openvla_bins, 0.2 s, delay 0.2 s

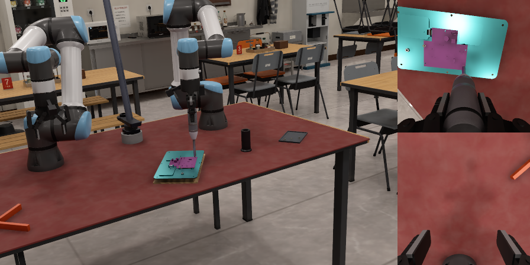R -517 1 1582, 6 95 30, -86 20 -47, 81. L -25 -65 1768, 6 95 29, -1 -29 96, 36. Camera 1427, -6 -95 -30

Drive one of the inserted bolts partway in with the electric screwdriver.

128 128 128 128 128 128 241 127 125 127 128 128 128 79
